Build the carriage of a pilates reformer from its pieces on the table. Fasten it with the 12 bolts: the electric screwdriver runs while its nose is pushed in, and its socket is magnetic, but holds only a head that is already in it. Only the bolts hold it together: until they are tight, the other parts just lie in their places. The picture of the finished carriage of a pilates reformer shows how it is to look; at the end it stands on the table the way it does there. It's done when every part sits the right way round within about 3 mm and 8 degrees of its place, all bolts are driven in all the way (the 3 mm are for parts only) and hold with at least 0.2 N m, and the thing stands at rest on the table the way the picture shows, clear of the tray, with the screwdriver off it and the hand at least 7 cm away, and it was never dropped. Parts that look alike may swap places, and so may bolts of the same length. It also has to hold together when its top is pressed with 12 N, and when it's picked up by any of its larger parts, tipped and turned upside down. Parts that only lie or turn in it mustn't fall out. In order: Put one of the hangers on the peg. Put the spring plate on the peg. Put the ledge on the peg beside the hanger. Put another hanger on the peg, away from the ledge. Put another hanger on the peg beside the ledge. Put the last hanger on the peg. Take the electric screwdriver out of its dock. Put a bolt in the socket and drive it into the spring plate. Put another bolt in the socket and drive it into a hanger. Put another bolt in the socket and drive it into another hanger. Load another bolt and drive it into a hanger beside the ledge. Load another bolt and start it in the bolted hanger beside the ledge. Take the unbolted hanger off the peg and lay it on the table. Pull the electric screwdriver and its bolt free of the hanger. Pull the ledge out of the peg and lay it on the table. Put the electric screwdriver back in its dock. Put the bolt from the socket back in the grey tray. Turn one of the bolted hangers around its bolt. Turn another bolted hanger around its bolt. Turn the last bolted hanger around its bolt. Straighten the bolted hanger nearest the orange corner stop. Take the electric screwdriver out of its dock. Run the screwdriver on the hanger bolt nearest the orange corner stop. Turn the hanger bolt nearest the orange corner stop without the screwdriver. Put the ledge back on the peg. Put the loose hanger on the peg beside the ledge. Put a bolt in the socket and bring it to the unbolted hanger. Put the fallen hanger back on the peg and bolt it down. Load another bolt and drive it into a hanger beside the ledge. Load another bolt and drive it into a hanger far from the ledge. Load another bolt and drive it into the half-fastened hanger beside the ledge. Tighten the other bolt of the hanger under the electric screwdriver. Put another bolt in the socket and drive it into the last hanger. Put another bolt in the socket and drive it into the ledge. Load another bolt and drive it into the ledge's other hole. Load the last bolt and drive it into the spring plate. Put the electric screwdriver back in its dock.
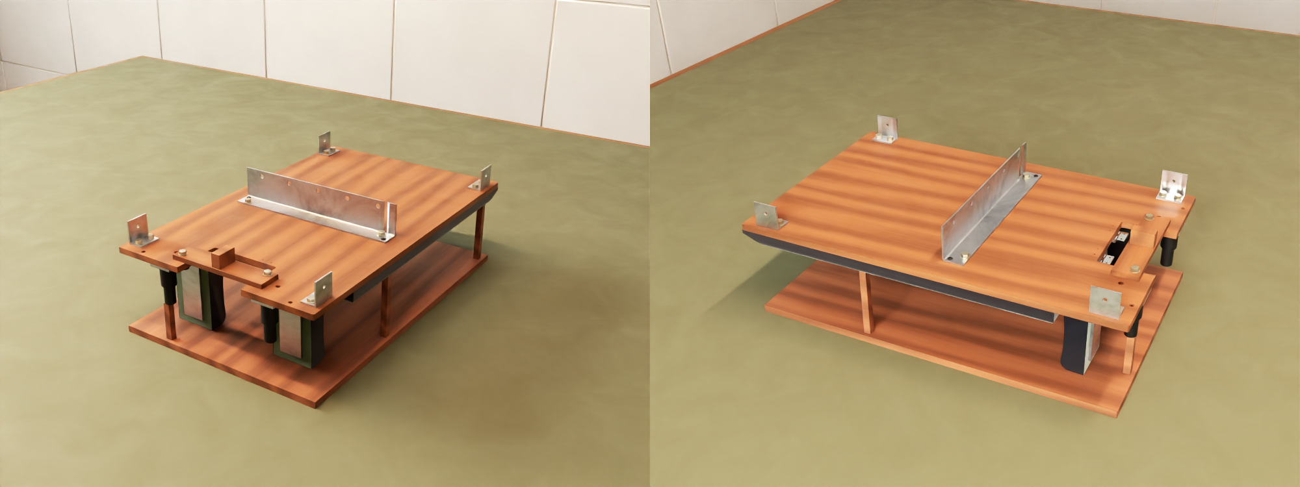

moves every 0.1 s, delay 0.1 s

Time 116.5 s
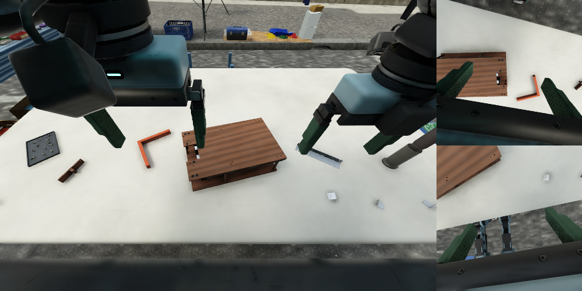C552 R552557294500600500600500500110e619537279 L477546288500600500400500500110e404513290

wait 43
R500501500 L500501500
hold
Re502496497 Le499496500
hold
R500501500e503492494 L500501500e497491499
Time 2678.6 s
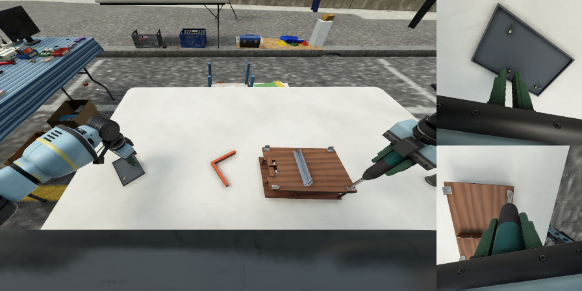C552 R616595306501600500526499404033e645542234 L405645341501600500415501552011e378577270

R500501500
R500501500
R500499500
hold
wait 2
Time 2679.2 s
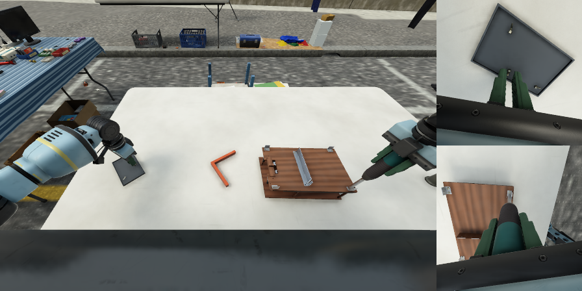C552 R616595305501600499526499404033e645542235 L405645341501600500415501552011e378577270

hold
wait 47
R500501500
R499505500
R499508500
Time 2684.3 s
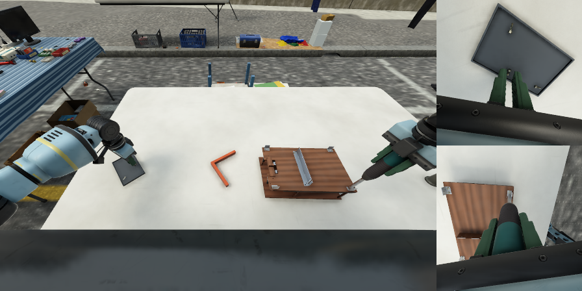C552 R616596306501600500526499404033e645542235 L405645341501600500415501552011e378577270

R500507500500501500500
hold
hold
hold
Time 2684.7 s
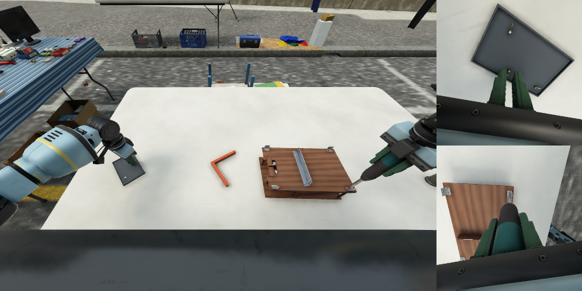C552 R616597306501600500525499403033e645542235 L405645342501600500415501552011e378577270

R500504499
hold
R500504499
R500504499499501500500
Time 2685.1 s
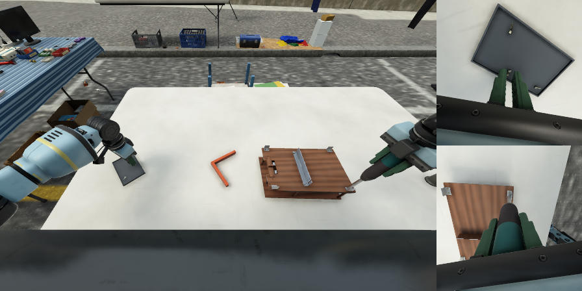C552 R616597306501600500525500403033e645542235 L405645341501600500415501552011e378577270

R500504500
hold
R500504499
hold
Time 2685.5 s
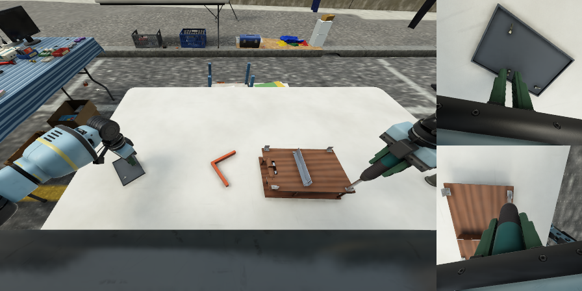C552 R616597306501600500525499403033e645542235 L405645342501600500415501552011e378577270

R501504499500501500500
hold
hold
R500501499
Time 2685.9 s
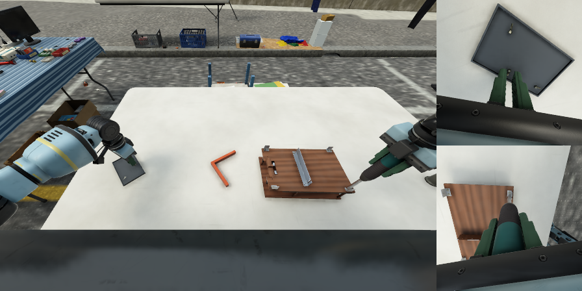C552 R616598306501600500524500403033e645542235 L405645342501600500415501552011e378577270

R500497499
R500495499
R500495500
hold
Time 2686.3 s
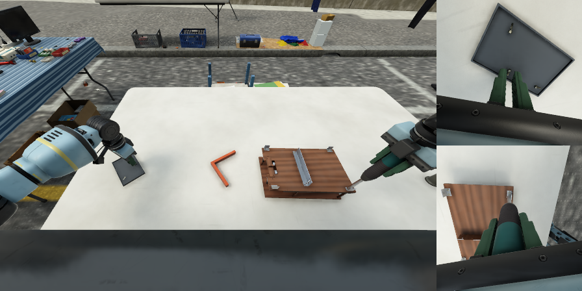C552 R616596305501600500524500403033e645542234 L405645341500600500415501552011e378577270

R500497500500501500500
hold
hold
hold
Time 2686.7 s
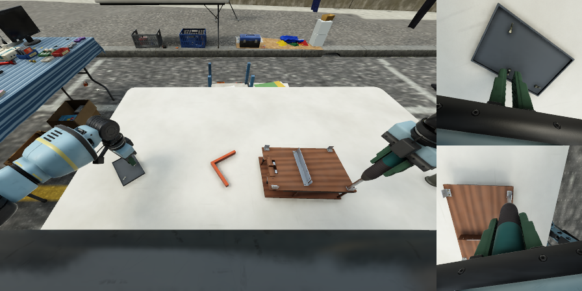C552 R616596306501600500523500403033e645542234 L405645341500600500415501552011e378577270

hold
hold
hold
hold
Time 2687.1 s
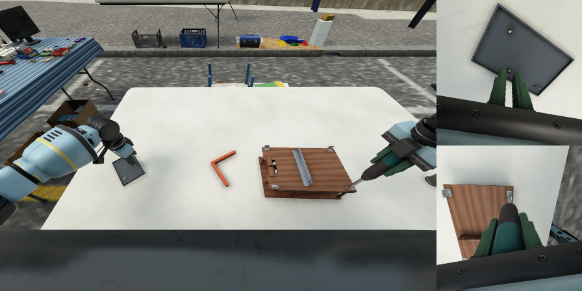C552 R616596306501600500523500403033e645542234 L405645341500600500415501552011e378577270

hold
hold
hold
hold
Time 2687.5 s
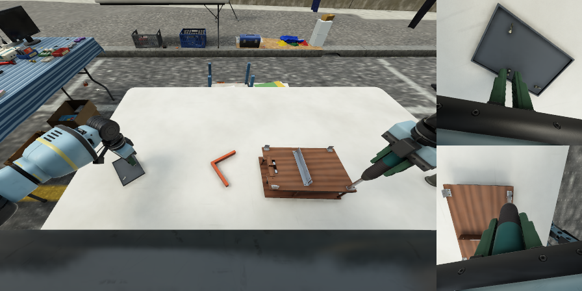C552 R616596306501600500523500403033e645542234 L405645341501600500415501552011e378577270

hold
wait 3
R500500499
hold
hold
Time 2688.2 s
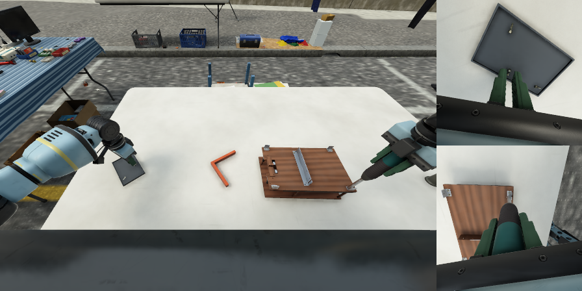C552 R616596305501600500523500403033e645542234 L405645341501600500415501552011e378577270

R500500500
hold
hold
hold
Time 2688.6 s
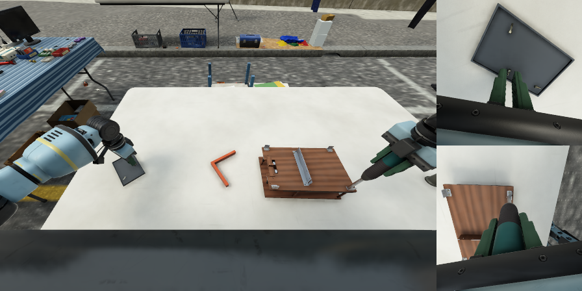C552 R616596306501600500523500403033e645542234 L405645341501600500415501552011e378577270

hold
R500499500
hold
hold
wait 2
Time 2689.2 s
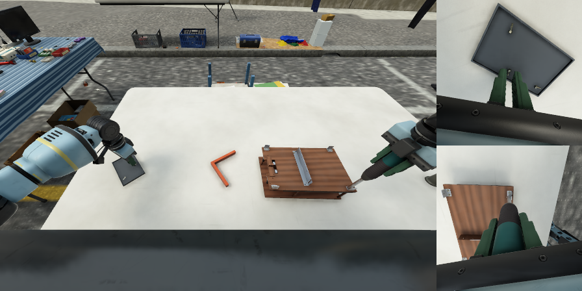C552 R616596306501600500523500403033e645542234 L405645341501600500415501552011e378577270

Re500505501
hold
hold
hold
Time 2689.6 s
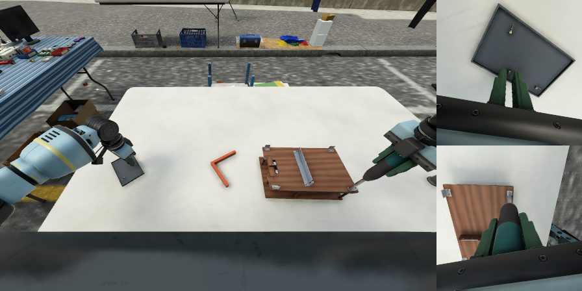C552 R617597306501600500523500403033e646545235 L406646341501600500415500552011e378579270

hold
R500499499499500499500
hold
hold
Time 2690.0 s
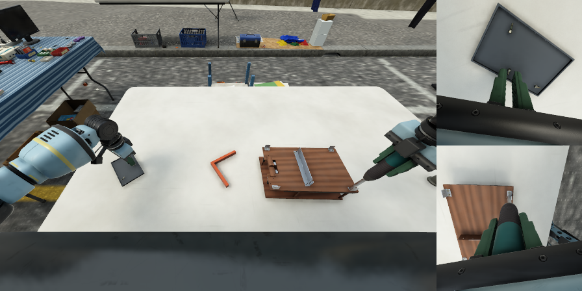C552 R617597306501600500523500403033e646545235 L406646341501600500415501552011e378579270

hold
hold
hold
hold
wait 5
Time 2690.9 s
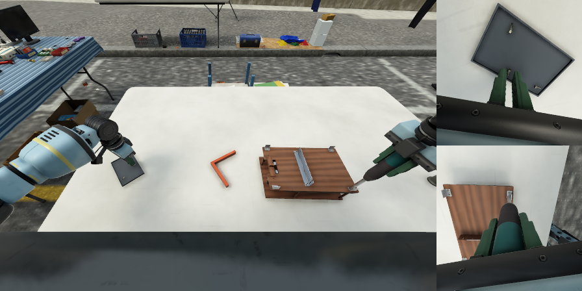C552 R617597306501600500523500403033e646545235 L406646341501600500415501552011e378579270

hold
hold
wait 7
R500500500
R500505500
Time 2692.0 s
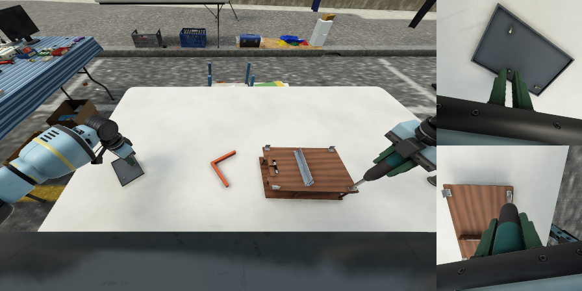C552 R617597306501600500523500403033e646545235 L406646341501600500415501552011e378579270

R500510501
hold
R500505500
R500504499500501500500
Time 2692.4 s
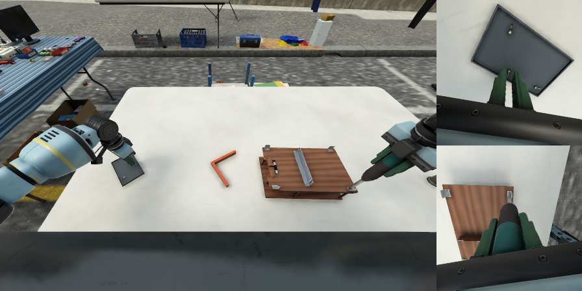C552 R617599306501600500523499403033e646545236 L406647341501600500415501552011e379579270

hold
R501504500
hold
R500502500
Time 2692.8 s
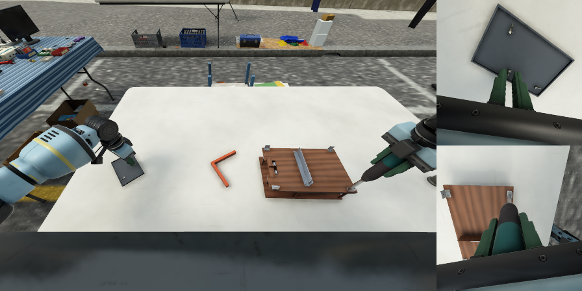C552 R617599306501600500523500403033e646545235 L406647341501600500415501552011e379579270

R500499500
R500498499
R501499499500501500500
R501499500
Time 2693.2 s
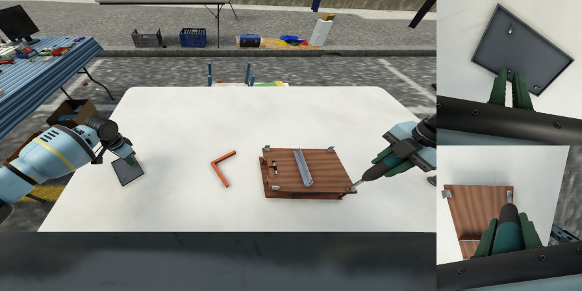C552 R617598306501600500522500402033e646545235 L406646341501600500415501552011e378579270

hold
R500500500
hold
Re500505501
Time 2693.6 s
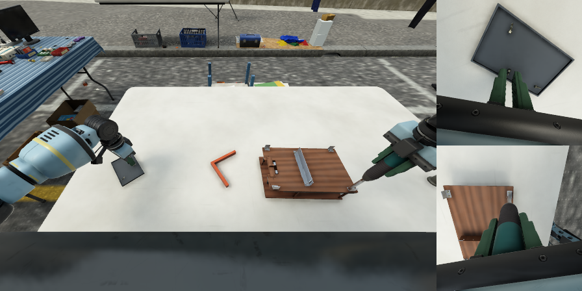C552 R617598306501600500522500402033e646545235 L406646341501600500415501552011e379579270

hold
R500499500
R500496500
R500497500
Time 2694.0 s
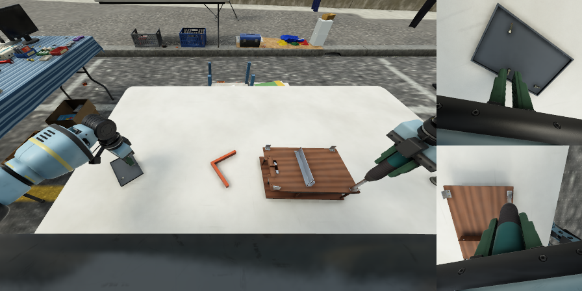C552 R617596305501600500522500402033e646544234 L406644340500600500415500552011e378578269

R500498500
R500499500
hold
R500500500
